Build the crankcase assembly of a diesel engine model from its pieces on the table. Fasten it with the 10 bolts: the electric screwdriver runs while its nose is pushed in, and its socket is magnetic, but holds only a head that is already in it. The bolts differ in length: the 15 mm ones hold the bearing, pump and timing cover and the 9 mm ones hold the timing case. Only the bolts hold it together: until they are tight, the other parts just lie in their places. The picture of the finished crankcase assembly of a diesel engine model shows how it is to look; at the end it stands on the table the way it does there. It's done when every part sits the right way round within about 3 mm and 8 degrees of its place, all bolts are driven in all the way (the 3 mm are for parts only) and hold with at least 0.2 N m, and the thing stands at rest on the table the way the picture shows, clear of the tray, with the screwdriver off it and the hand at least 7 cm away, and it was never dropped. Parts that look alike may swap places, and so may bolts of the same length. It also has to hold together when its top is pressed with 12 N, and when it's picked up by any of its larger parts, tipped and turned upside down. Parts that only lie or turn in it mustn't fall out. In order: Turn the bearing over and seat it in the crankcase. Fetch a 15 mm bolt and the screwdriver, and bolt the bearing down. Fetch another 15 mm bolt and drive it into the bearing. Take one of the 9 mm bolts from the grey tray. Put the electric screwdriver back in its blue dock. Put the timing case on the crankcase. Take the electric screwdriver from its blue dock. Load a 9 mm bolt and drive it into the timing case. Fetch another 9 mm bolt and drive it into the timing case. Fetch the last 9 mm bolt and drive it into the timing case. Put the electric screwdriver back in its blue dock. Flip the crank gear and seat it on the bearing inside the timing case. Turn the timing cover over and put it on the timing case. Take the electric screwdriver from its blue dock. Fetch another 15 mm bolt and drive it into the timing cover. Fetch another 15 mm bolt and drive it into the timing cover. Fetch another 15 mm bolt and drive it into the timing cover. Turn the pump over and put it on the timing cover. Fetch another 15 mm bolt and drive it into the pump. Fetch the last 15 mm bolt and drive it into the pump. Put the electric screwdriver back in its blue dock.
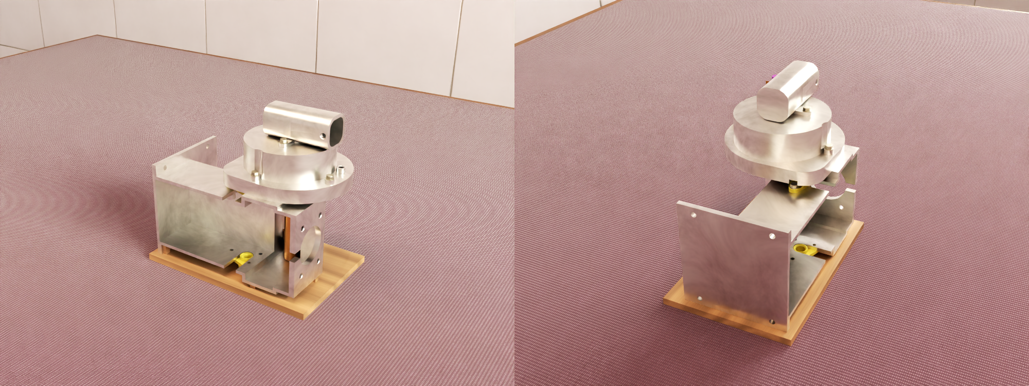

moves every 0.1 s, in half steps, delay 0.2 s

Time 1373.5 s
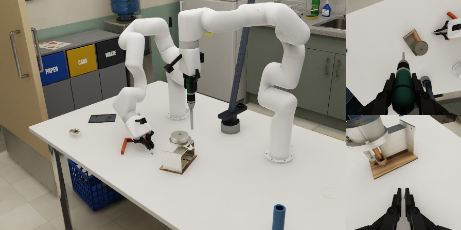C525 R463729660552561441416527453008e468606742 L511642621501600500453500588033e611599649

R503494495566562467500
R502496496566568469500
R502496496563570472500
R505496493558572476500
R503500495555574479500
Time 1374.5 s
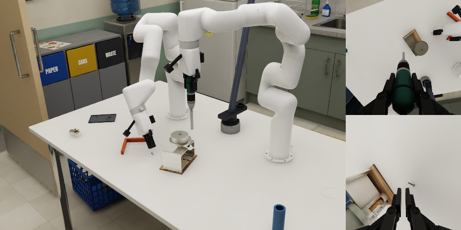C525 R464727657529590466470542586008e483602742 L511642621501600500453500588033e611599649

R503500495537582494500e532500485
R503500495536584496500
R502500496534586500500e527502485
R503502495531588502500
R506502495528584505500
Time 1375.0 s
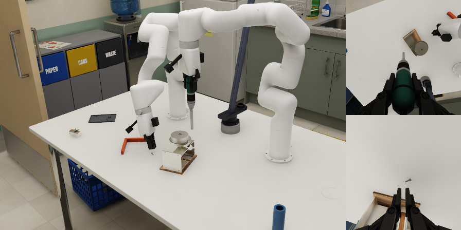C525 R465727656513598483548509587008e489602739 L511642621501600500453500588033e611599649

R500506497525584508500
R503508495519570507500
R502514499512546505500
R502512499508526503500
R503510500
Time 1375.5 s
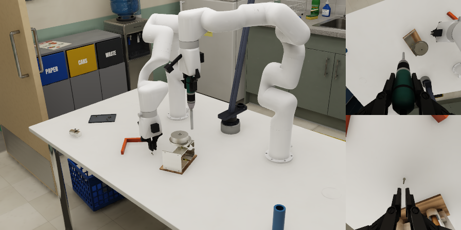C525 R466730655502600495588500547008e492604734 L511642621501600500453500588033e611599649

hold
hold
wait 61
R500502500
R500504500
R500512500
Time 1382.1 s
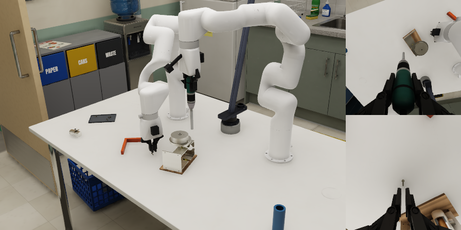C525 R466731655502600497590500544008e493604733 L511642621500600500453500588033e611599649

R500518500
R500522503500502500500
R498518501
R500516500
R502512499
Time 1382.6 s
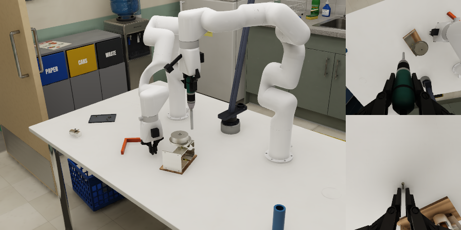C525 R466734655502600497590500544008e493605729 L511642621500600500453500588033e611599649

R500506497
R499504498
hold
hold
hold
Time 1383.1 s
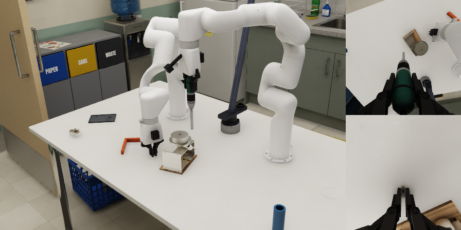C525 R466736655501600497590500544008e493606728 L511642621500600500453500588033e611599649

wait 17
R500504500500498500495
hold
R500504500500500500492
hold
hold
hold
hold
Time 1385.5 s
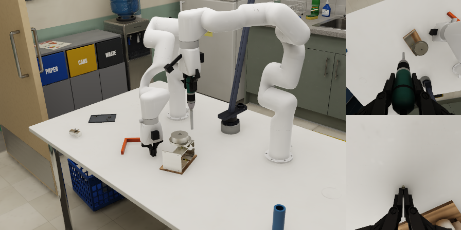C525 R465736655501600497590500544002e493606728 L511642621500600500453500588033e611599649

hold
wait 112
R501500502 L497498503
R501496502 L492500507
R501484502496494498500 L477504522
R500470500495486497500 L462508541
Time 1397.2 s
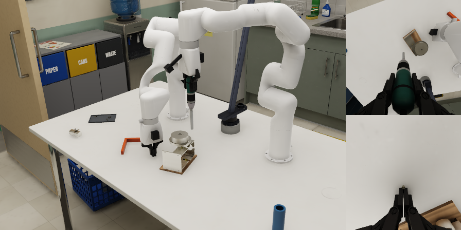C525 R466736655501600497590500544002e493606728 L510642621500600500453500588033e610599649

R498466504488466495500 L443512562
R502472509481442490500 L431514573
R500480513474430488500 L428516578
R501480507470426489500 L429516574
R502484509466426495500e482492531 L433512569
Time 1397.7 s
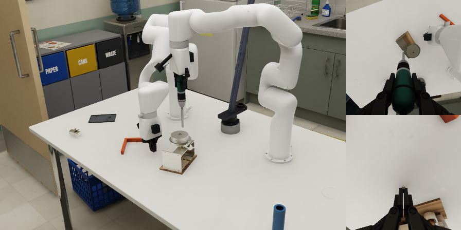C525 R466730656509599487572502569002e490602737 L497645635501600500453500588033e600599643

R499484508463426497500 L433514569
R499486511462428499500 L437514568
R499484508459428501500 L440516562
R501484510456430504500 L445518556
R501482510451428508500 L457520545
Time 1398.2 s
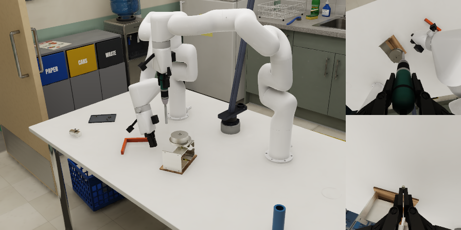C525 R466725659527591469516528595002e488601744 L480649653501600500453500588033e582603638

R499484511445428510500 L472522529
R498482510441430514500 L485516510
R498482513436430518500 L494510502
R500480513432432522500
R499480514429438522500
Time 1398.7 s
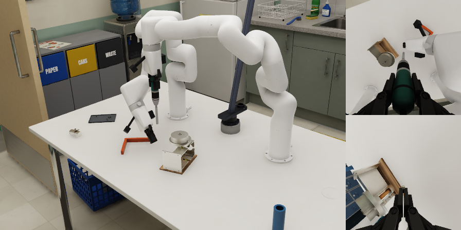C525 R466721661544576451457565563002e486600747 L472655661500600500453500588033e574607638

R499482514429444525500
R498482513424448528500
R500482513421450531500
R499480514420456532500
R500480513419462535500
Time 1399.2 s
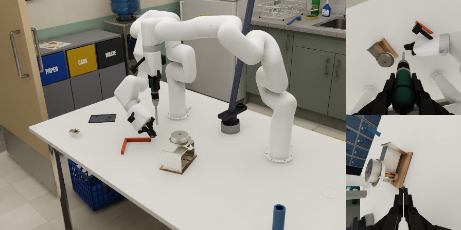C525 R466716665558551436426565485002e480602746 L472655661500600500453500588033e574607638

R499482511418466537500
R504486505428474530500
R509492498443482523500
R518498490463490516500
R521502485482494507500
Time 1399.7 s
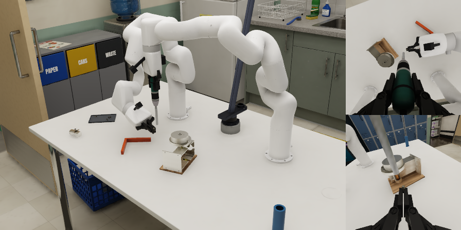C525 R467711667567523429426508433002e470605741 L472655661500600500453500588033e574607638

R517504486
R509504489
hold
hold
hold
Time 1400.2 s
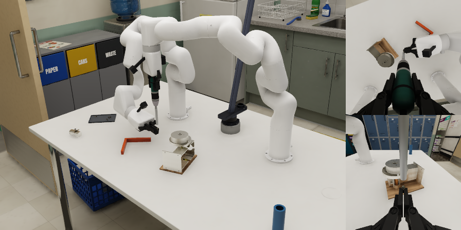C525 R470712664568519429428500431002e469607739 L472655661500600500453500588033e574607638

hold
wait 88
R500498500
R500494500 L500498500500502500500
R500490500 L500498500500506500500
R500486500 L500498500500508500500
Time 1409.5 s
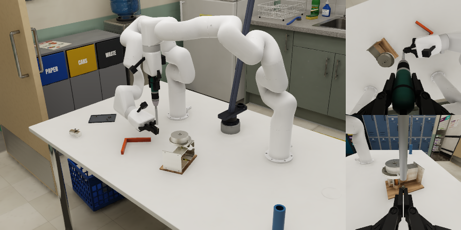C525 R470711664568519429428500431002e469606740 L472655661500600500453500588033e574607638

R501484502499500498500 L500498500500510500500
R501484502 L500498500500510500500
R501488502 L500498500500508500500
R499490498
R499494498 L500498500500494500500
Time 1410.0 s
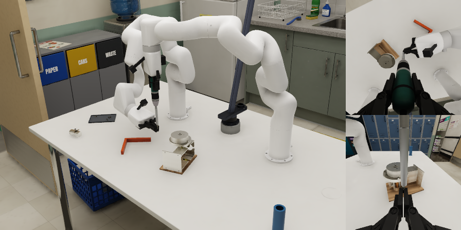C525 R470707664568519429428500431002e472605742 L472655661500600500461500592033e574607637

R499496498 L500498500500472500500
L500498500500452500500
L500500500500444500500
R502498499 L500502500500458500500
R501500502 L500500500500494500500
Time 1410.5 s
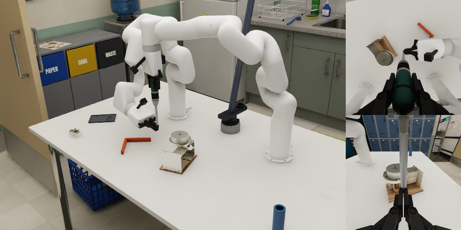C525 R470707664568519429428500431002e472605742 L472655661500600500433500574033e574607638

L500498500500528500500
L500498500500548500500
R498500501 L500498500498548501500
R499500498
L500498500500500500500
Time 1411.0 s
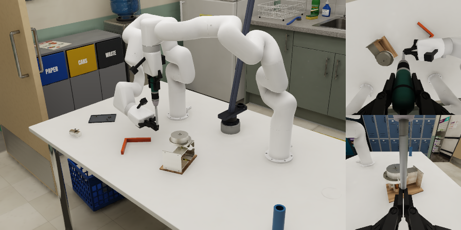C525 R470707664568519429428500431002e472605742 L472655661500600500455500589033e574607638

R502498499 L500498500500480500500
L500498500500472500500
L501498502498474501500
L500498500500482500500
L500498500500492500500
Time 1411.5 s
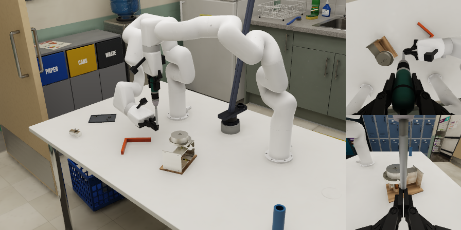C525 R470707664568519429428500431002e472605742 L472655661500600500440500580033e574607638

hold
hold
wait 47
R500500500500500500514
R500500500500500500503
R498500501
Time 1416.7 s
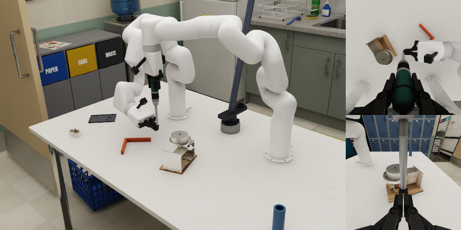C525 R470707664568519429428500431002e472605742 L472655661500600500439500579033e574607638

R497500503 L500494500
R491502511502500499500 L506490498
R478506524507502496500 L519482494
R463510540521506490500 L543482489
R449512557538512480500 L571484484
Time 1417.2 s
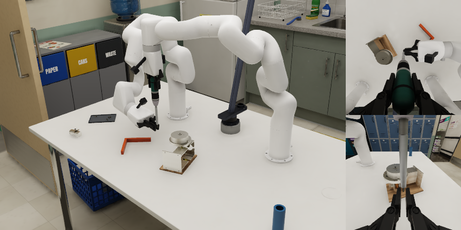C525 R468707666568519429427502431008e472605743 L474654661500600500439500579033e576606638

R441514569559518470500 L594494480
R435516577572526464500 L603502475
R435518580579532460500 L603506475
R433520582579538460500 L588510480
R433518582579542460500 L568516484
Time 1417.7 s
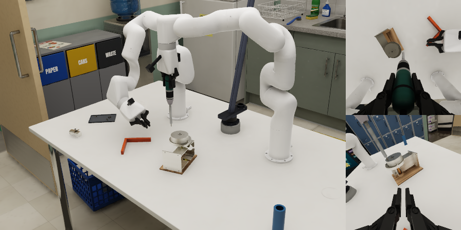C525 R455710682563535431424546455008e474602750 L494653656500600500439500579033e602599646

R432518583578546462500 L539520490
R433518582575550464500 L516518494
R432520583573556466500 L504510499e504502510
R432518580570560468500
R432520580567564471500
